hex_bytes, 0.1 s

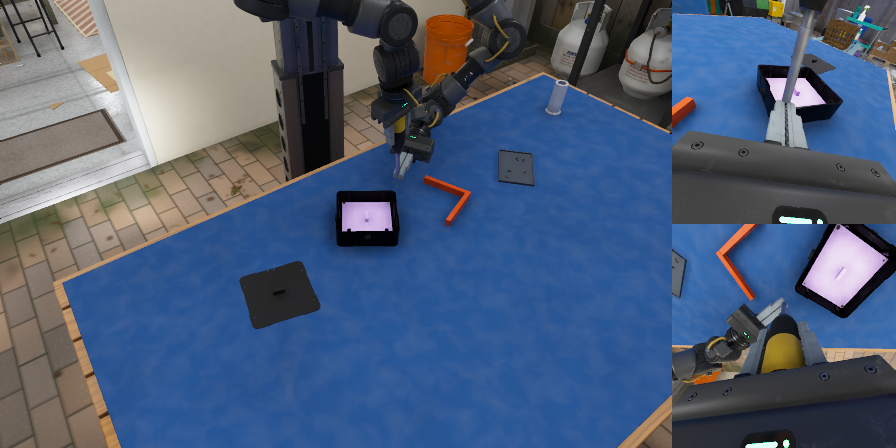R 129 646 956, 10 97 21, -76 21 -61, 36. L 147 792 997, -42 24 -88, -90 0 43, 2. Base. Camera 873, -1 70 72, 100 2 0

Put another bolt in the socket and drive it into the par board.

8017FE7EC800800800FF8800800800800800800FFB800800800
